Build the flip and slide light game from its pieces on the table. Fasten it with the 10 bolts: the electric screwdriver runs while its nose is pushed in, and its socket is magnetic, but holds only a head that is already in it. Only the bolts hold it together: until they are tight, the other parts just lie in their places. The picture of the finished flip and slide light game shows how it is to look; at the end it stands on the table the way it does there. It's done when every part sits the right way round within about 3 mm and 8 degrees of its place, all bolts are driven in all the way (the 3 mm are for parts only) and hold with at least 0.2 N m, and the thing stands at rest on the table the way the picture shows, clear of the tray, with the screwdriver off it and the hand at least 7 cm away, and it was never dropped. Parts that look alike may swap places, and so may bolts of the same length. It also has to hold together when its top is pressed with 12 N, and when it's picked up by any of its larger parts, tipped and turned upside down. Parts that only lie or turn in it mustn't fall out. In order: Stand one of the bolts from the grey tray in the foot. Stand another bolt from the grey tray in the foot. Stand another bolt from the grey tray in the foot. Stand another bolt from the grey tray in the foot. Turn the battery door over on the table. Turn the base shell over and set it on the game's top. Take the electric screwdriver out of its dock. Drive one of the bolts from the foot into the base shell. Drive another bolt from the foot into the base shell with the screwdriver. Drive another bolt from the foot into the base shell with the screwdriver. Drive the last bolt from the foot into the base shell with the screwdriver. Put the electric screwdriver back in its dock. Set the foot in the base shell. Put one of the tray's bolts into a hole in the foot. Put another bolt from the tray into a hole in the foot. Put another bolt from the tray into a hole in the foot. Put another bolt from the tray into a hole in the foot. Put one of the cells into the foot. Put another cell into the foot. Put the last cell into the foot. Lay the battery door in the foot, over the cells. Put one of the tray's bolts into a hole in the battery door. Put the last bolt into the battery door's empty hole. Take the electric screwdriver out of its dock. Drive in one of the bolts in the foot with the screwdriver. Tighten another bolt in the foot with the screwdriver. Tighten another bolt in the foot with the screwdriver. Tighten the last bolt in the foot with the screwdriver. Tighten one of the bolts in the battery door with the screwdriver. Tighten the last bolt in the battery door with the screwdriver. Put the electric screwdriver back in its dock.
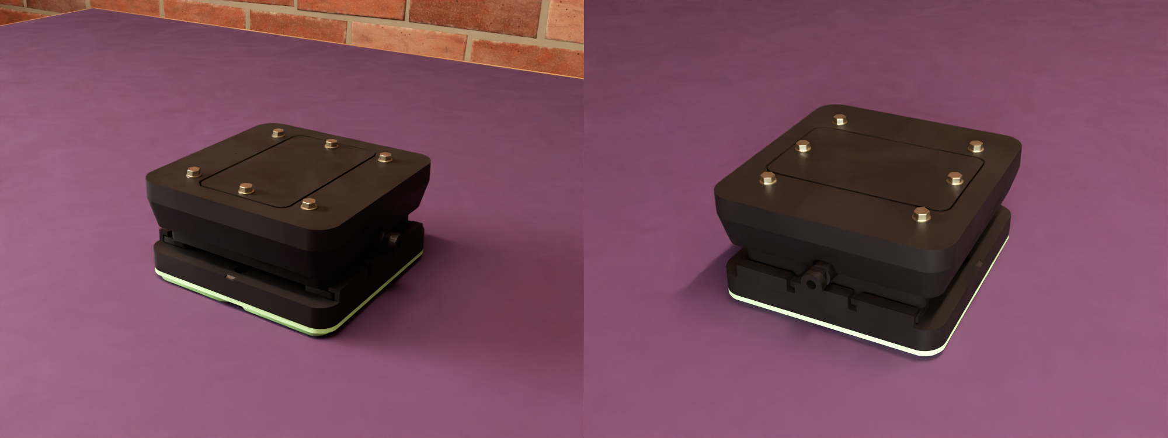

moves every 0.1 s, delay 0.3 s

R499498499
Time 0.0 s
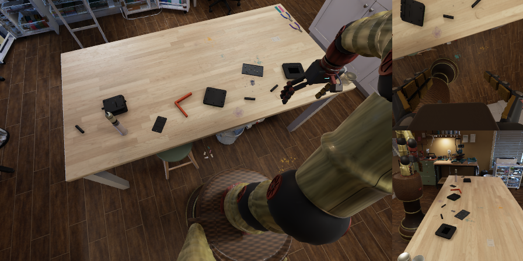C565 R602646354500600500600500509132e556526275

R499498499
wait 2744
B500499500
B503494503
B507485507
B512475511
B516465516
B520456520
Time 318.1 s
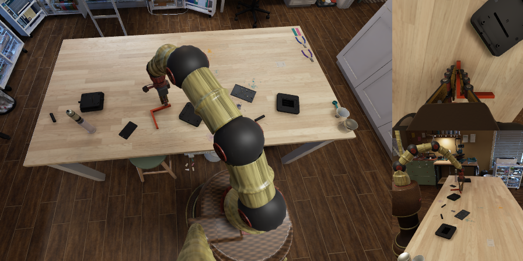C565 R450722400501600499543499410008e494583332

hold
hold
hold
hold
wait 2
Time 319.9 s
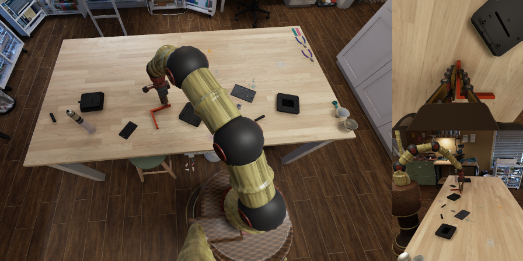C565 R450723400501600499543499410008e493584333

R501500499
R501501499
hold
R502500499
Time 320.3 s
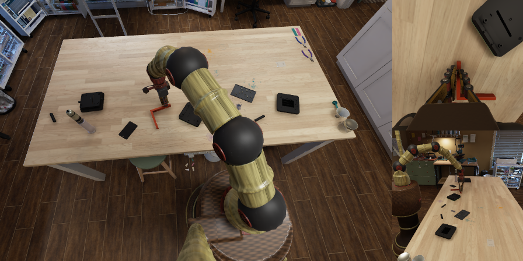C565 R450724400501600499543499410008e493584333

R501498499
hold
hold
hold
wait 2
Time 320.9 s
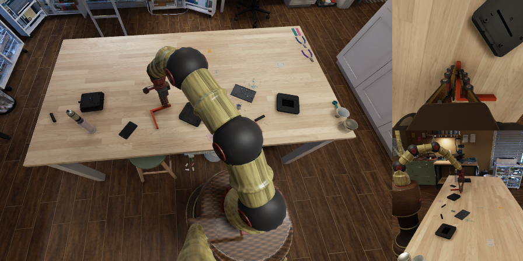C565 R450725400501600499543499410008e493585333

hold
hold
R502498499500500500504
hold
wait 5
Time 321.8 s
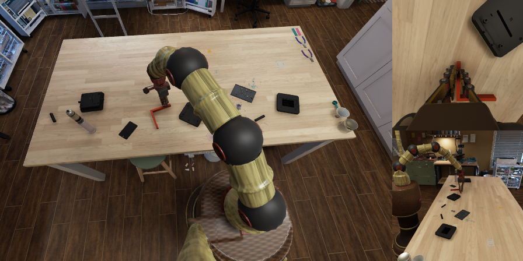C565 R451725400501600499543499410012e493585333

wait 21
R501495500500500501500
R501491500499500502500
R502489500497500506500
R504491500495501512500
R506494501492501517500
R507495502491501520500
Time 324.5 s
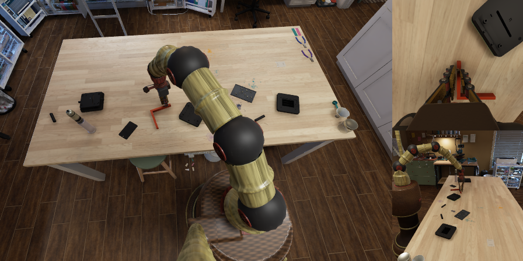C565 R451723400498600498543499410012e495583333

R507497502490501522500
R506498502490502523500
R505499502490502523500
R505499502490501523500
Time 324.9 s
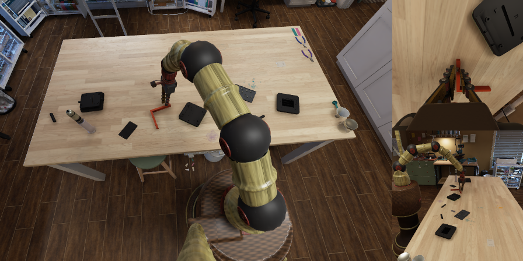C565 R452721401476596488542499409012e502583337

R506500501490501524500
R506500501490501524500
R506500501490501524500
R506500502491501523500
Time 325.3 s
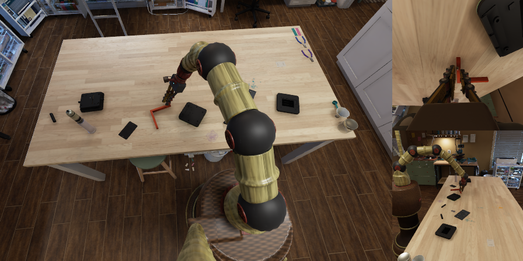C565 R454722402444579474541499409012e515593346

R506501501491502521500
R505501500492502519500
R503500500495501514500
R502499499497500509500
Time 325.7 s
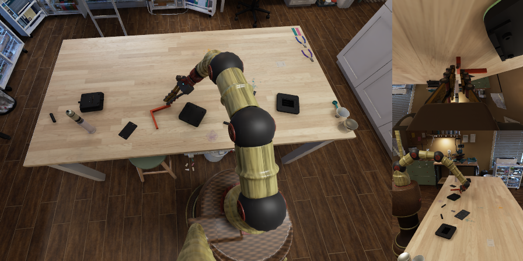C565 R455722402423555466540499408012e524608353

R501498499498500505500
R502499498498501504500
R502498500499501503500
R502499499
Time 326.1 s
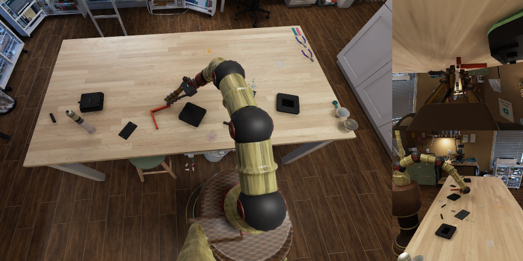C565 R456723402416541464539499408012e527617355

R501499499500500502500
R501498499500500501500
R501498499
hold
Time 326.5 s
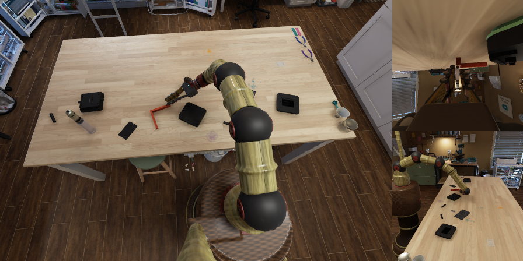C565 R456723403415538464539500408012e527619355

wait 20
R500499498
R499501497
R498502497
R498501498
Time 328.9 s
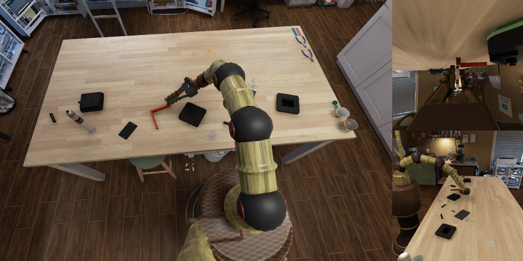C565 R456723403415538464538500408012e527619355

R499500498
R499500498
R499500498
R499500498
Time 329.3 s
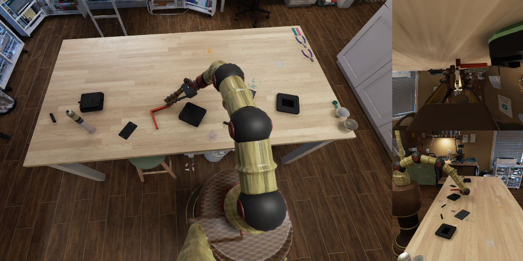C565 R455724402415538464539500408012e527620355

hold
R500499498
R500499499
hold
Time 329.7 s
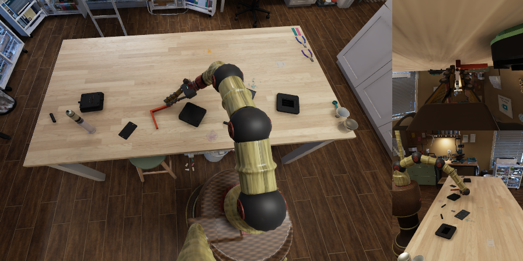C565 R455725401415538464539500408012e526621355

R500499499
R500499498
R500499498
R500499498
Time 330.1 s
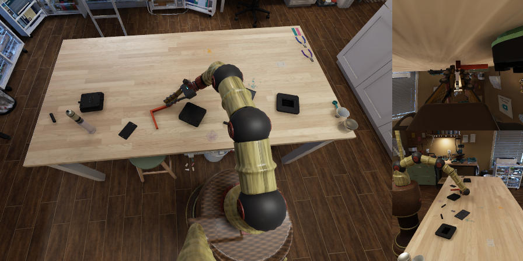C565 R454725401415538464538500408012e526621355

R500500498
R501498499
hold
hold
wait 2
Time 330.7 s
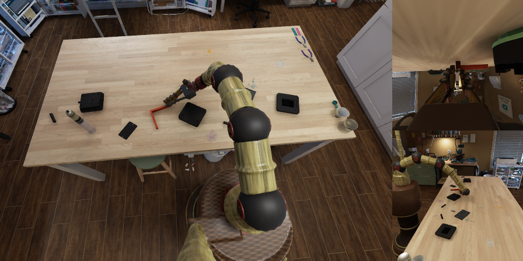C565 R454726401415538464539500408012e526621355

hold
hold
hold
R501497499500500500494
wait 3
R501498499
hold
R501498499500500500497
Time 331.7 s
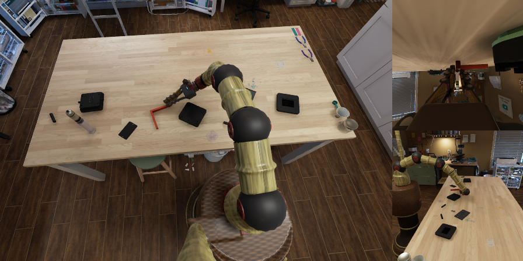C565 R454726401415538464538500408009e526621355

R501498499500500500497
R501498499500500500497
hold
hold
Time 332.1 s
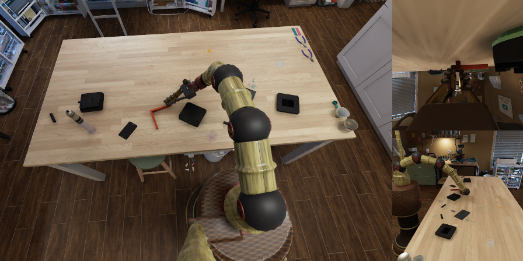C565 R454726401415538464538499408008e526621355

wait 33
R501493499
R502487499
R510479499501500499500
R521475498502500497500
R536476498503500494500
R546481496504500491500
